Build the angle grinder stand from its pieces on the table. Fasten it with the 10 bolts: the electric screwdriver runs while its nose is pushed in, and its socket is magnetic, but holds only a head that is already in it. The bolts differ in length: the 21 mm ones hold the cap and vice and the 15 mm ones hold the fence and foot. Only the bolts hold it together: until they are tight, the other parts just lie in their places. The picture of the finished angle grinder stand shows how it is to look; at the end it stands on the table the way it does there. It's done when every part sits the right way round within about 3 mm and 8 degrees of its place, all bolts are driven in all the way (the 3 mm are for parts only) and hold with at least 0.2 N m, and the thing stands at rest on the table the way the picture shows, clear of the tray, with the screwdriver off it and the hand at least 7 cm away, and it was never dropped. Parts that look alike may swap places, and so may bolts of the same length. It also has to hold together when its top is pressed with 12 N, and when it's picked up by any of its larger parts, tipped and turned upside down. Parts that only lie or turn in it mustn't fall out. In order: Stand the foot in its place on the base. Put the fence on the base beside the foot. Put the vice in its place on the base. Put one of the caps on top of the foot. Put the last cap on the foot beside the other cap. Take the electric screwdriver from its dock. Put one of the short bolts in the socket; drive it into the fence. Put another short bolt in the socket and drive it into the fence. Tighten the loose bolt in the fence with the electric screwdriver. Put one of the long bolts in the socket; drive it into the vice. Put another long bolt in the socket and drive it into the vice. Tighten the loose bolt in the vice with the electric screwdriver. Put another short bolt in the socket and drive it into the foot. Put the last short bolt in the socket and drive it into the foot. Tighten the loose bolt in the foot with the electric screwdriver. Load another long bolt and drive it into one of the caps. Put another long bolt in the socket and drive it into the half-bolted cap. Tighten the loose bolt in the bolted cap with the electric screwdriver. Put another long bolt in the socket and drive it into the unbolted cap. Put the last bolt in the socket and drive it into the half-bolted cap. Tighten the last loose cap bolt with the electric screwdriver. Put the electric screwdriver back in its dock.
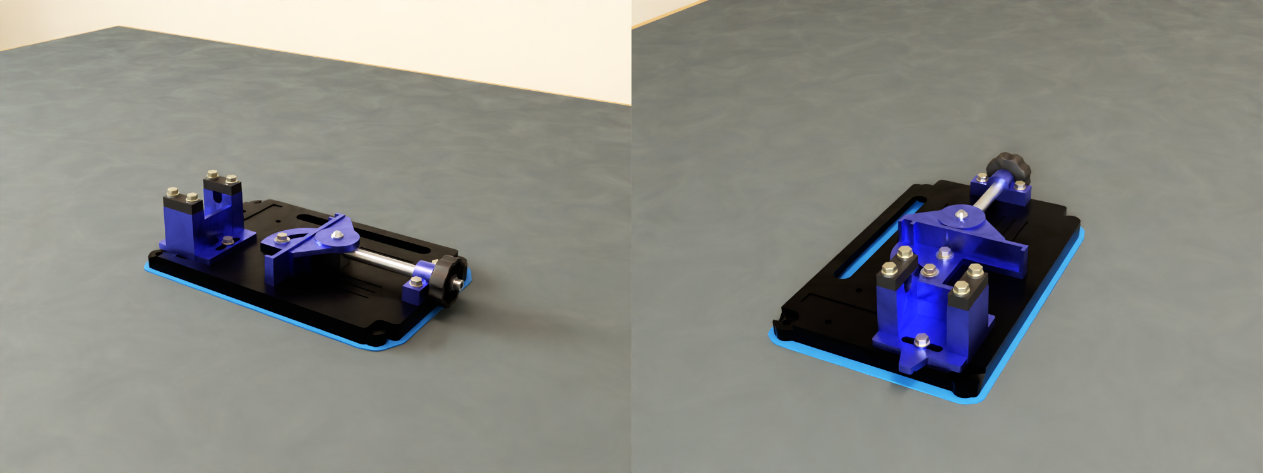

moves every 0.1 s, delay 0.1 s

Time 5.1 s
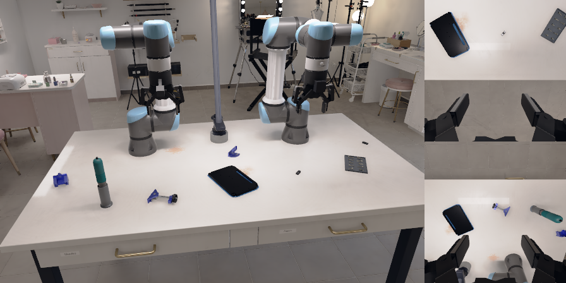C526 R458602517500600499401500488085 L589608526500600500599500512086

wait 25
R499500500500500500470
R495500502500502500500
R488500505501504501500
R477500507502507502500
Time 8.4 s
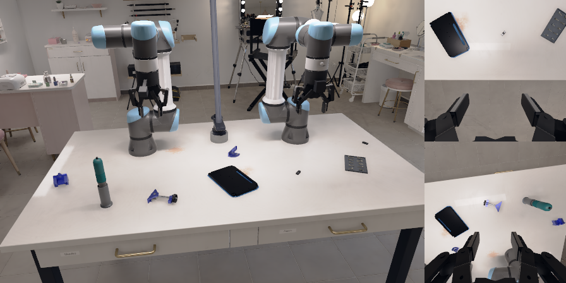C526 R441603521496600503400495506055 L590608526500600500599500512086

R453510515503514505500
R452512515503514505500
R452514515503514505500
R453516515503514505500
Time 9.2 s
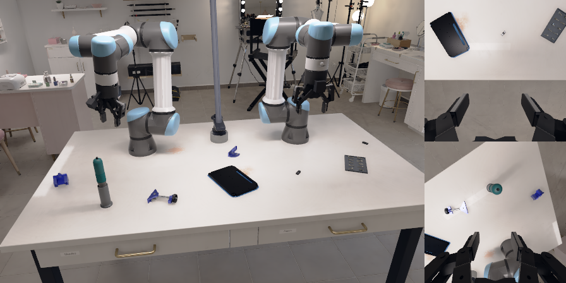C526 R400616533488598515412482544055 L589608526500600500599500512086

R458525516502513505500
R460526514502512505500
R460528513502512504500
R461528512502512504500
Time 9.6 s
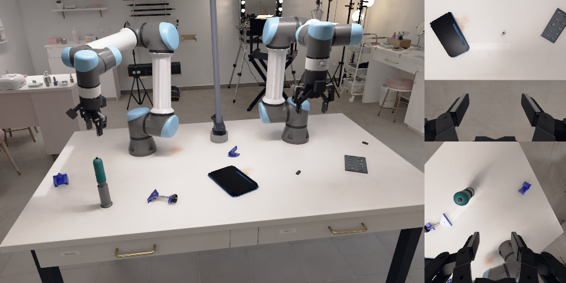C526 R382627538485597521423476560055 L589608526500600500599500512086

R460529512503512504500
R461530512503511504500
R461531512502511505500
R462532512502511505500
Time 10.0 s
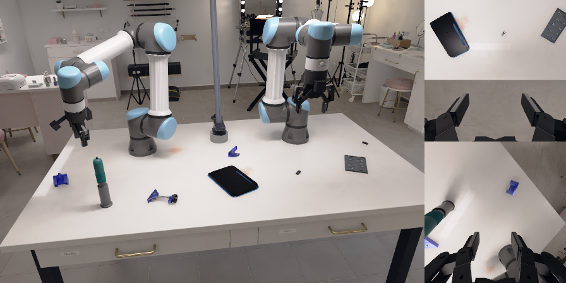C526 R364640543485595527436470571055 L589608526500600500599500512086

R462533512502511504500
R464533511502510504500
R464533510502510504500
R465535511502510504500
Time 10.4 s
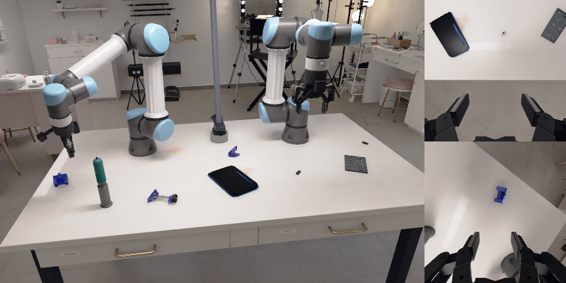C526 R348654548485593532451464580055 L589608526500600500599500512086

R467534511502510504500
R471532509502509504500
R476528506501507503500
R483519503500504502500
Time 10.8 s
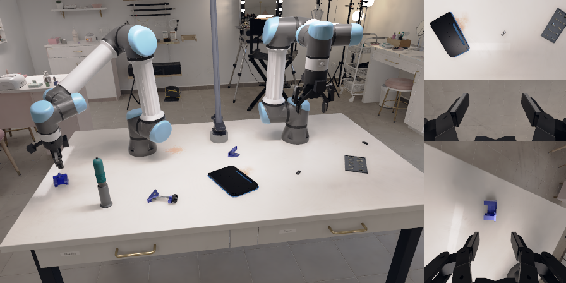C526 R336667551486592537463460584055 L590608526500600500599500512086

R490512502500502502500
R496506501
R499502500
hold
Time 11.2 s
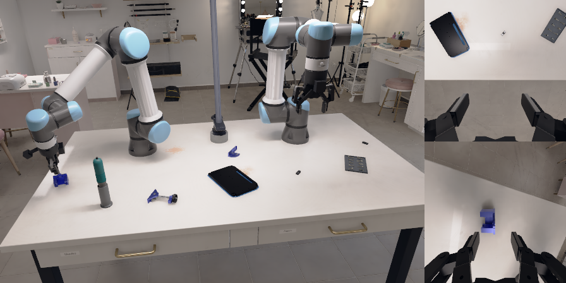C526 R331673553486591538468459586055 L589608526500600500599500512086

hold
hold
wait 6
R500500500500500500460
R500502501
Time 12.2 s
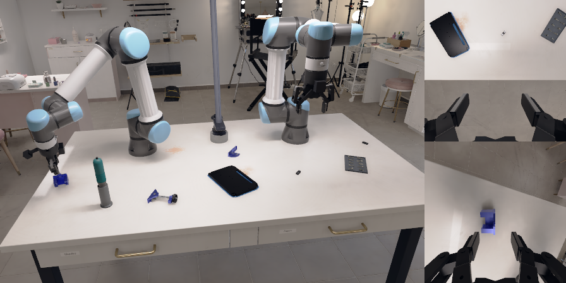C526 R331673552485591538468459586054 L589608526500600500599500512086

R500505502
R500509503
R500512504
R499513505
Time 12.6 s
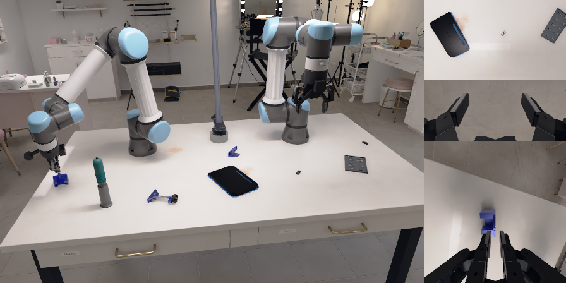C526 R331675553485591538468459586015 L589608526500600500599500512086

R498513505
R498513506
R498512506
R499509504
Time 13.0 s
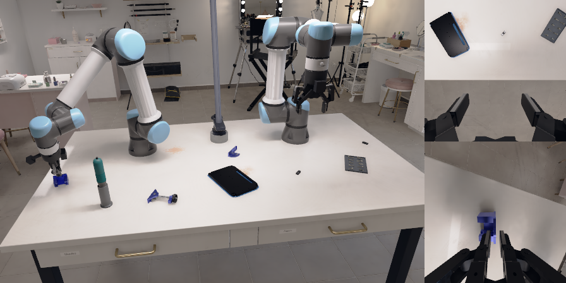C526 R330681556485591538468459586015 L589608526500600500599500512086

R499505502
R499502501500500500500
hold
hold
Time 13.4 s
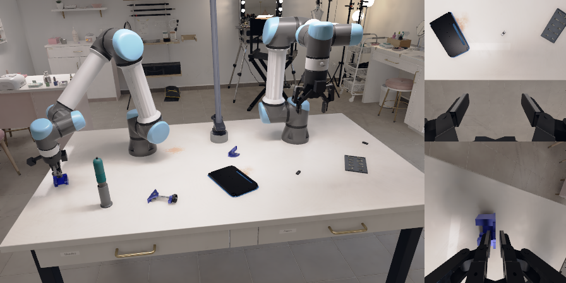C526 R329683557486591538468459586015 L589608526500600500599500512086

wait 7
R500500500500500500485
hold
hold
hold
hold
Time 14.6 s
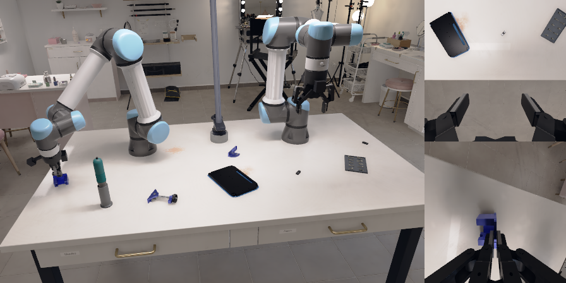C526 R329683557486591538468459586004 L589608526500600500599500512086

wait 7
L500500500500500500497
R500497500 L497501500501499500500
R500493500 L492504500502499501500
R502487499 L484509500505497502500
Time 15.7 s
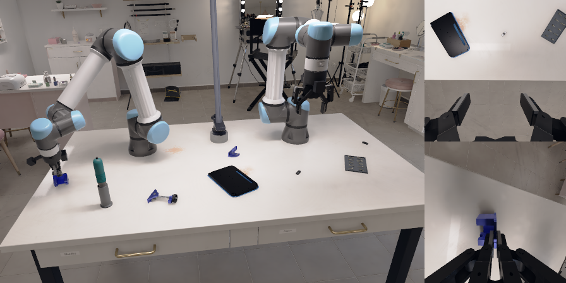C526 R329683557485591538468459586004 L589608526500600501599500513083

R506482499499500499500 L475513500508496503500
R516481498497500498500 L467518501510494504500
R528483496495500498500 L461520503512493504500
R540486494493499497500 L459521503513493505500
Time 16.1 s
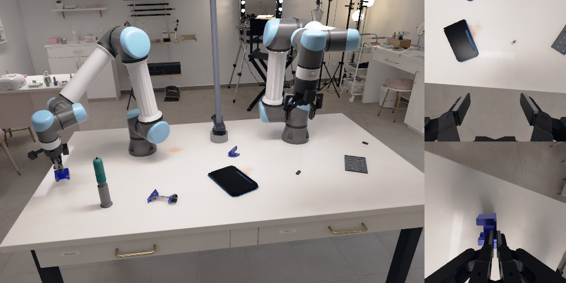C526 R336675556487593534467464587004 L574616526493599515598503522083

R547490493491499496500 L459521502513493505500
R551493493490499496500 L459522500513493505500
R552496493490499495500 L459523500513493505500
R552496494491498495500 L459522500513492506500
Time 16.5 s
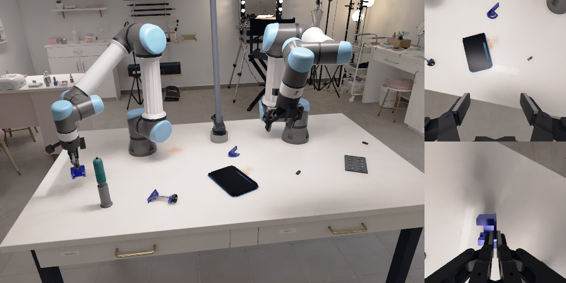C526 R355671554491597522464476590004 L559624526485594530595505531083

R551494494491499495500 L459521500513492506500
R551493494490499495500 L458521500513493506500
R551493493490499495500 L458521501512493505500
R550493493490499496500 L462520502511493505500
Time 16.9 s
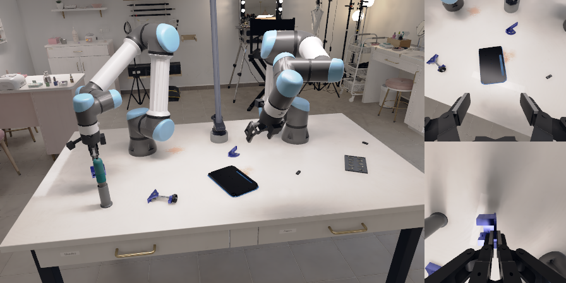C526 R380669552498600507461493592004 L538634526473585546590505543083

R551492493490499495500 L467520504509494504500
R551492494490498495500 L476517505506496503500
R552492494490498495500 L484514506503498503500
R552492494490499495500 L493511505501499502500
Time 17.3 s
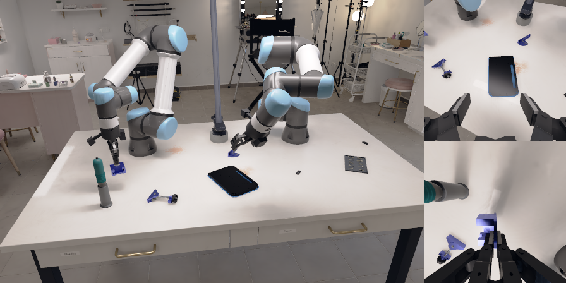C526 R403665550504600492458508591004 L527642527466578552587504549083

R552492493490499495500 L498507504
R553492493490499495500
R553492493489498495500 L500501500
R552492493489498495500
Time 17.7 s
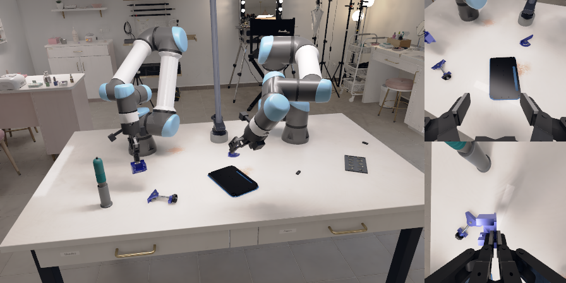C526 R425662548510597478458524588004 L527644528466578552587505549083

R552492492490499495500
R553492492490499496500
R553493493489498496500
R553492494489498495500
